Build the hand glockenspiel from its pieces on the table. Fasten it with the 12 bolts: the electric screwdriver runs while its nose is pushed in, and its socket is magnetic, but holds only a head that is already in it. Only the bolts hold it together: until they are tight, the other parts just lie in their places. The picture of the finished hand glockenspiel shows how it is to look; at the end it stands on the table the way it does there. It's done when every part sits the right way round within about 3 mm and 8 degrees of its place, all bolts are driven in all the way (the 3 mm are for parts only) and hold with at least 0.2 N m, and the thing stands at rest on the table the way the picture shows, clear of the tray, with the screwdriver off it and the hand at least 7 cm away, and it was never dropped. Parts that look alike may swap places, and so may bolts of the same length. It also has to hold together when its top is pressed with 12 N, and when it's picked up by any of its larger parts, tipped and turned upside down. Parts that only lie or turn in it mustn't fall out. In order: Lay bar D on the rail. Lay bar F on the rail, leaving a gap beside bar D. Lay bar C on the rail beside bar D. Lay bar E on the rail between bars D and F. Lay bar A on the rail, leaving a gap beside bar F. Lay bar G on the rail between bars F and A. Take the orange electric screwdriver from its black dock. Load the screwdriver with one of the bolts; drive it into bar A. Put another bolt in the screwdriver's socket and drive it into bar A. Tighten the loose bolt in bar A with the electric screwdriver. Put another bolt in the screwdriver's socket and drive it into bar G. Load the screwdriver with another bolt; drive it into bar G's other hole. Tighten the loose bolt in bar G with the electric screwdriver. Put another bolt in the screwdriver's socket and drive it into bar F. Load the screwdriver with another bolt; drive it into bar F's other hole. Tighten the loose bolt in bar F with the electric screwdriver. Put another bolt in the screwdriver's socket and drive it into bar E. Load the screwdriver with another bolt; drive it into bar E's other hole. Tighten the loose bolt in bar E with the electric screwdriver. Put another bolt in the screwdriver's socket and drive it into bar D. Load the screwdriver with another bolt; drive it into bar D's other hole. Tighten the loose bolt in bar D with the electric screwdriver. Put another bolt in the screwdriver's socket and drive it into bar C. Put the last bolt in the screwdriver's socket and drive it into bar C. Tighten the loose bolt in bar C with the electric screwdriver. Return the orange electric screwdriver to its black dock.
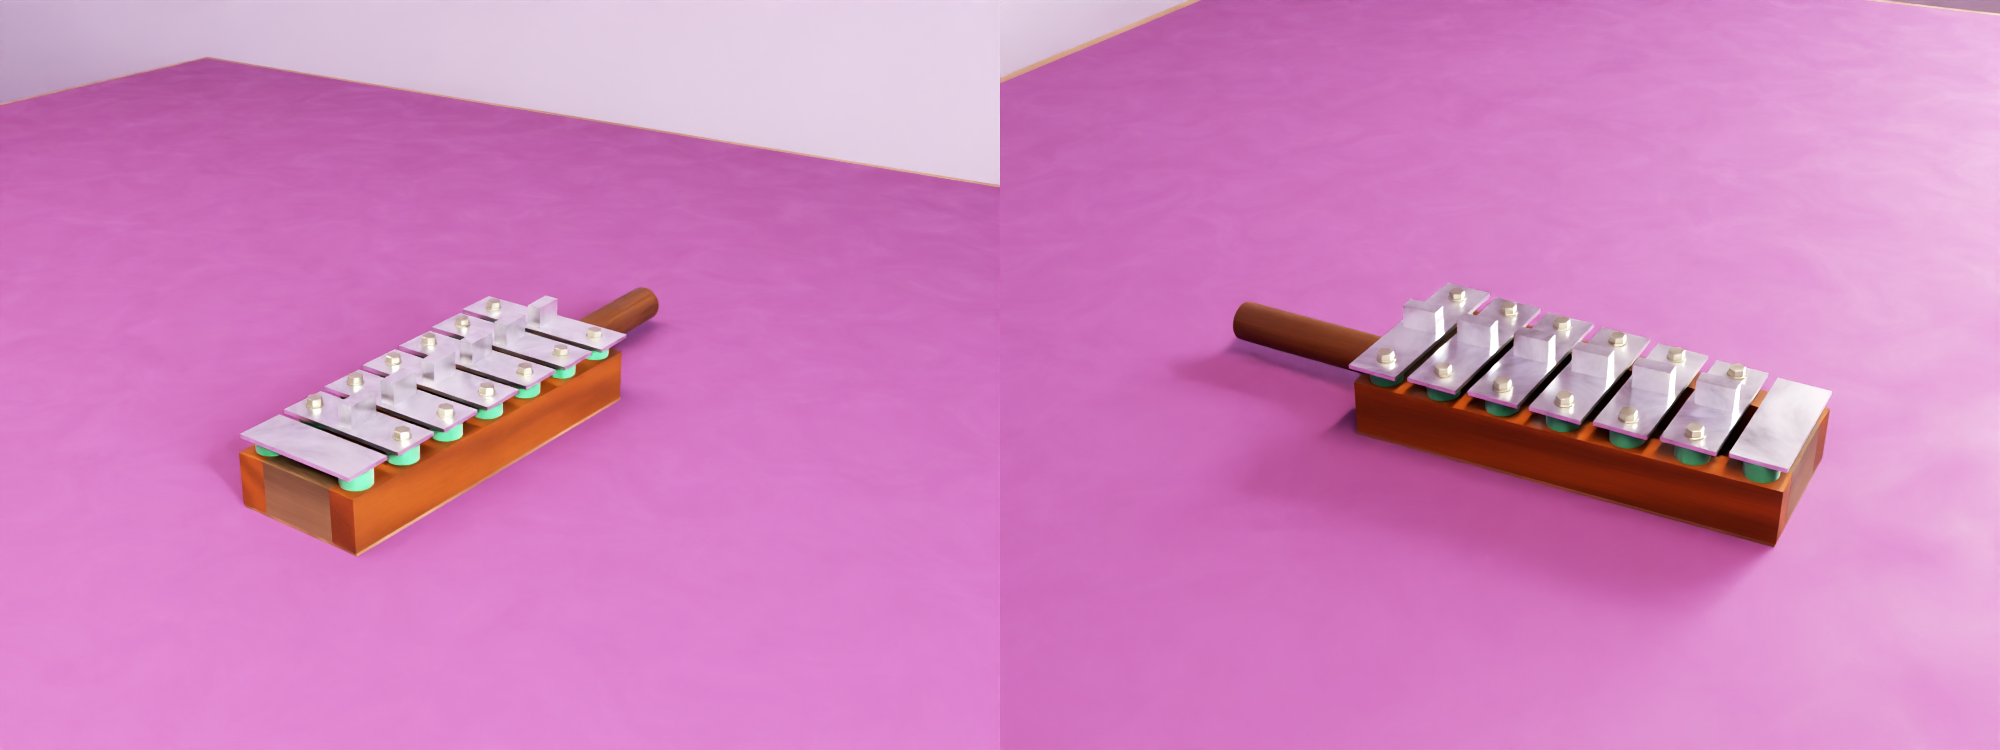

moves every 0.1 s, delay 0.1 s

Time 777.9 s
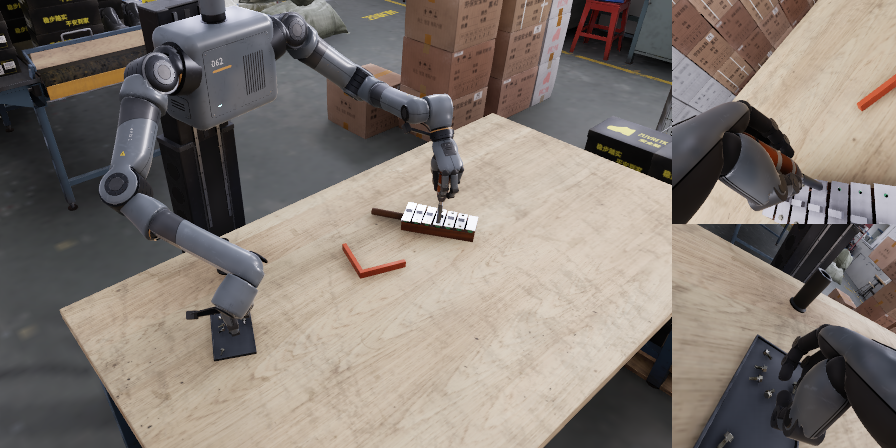C536 R440745479498600503485497599003t517533607i525560609m506544575r487540567e385670507 L571712573499600501468499595021t518473623i525437623m506433623r486457556e516675670

Lt500501500
Lt500501500i500498500m500498500
Lt500501500i500498500m500498500
Li500498500m500498500
L500498500t500500499i500499500m500500499
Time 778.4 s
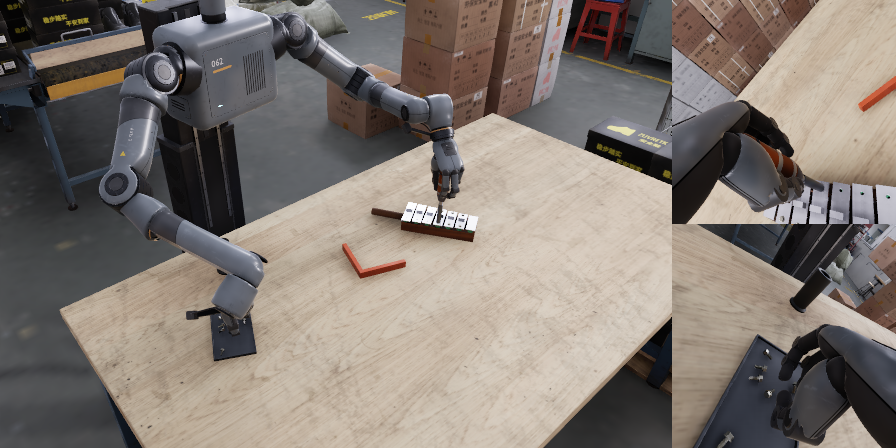C536 R440745479498600503485497599003t517533607i525560609m506544575r487540567e385670507 L571712573500600500468499595027t519476623i525434623m506431623r486457556e516675670

L500496500m500502500
L502497500
L504499500500500499500
L504501500t498500500i500496501m500498501r500502510
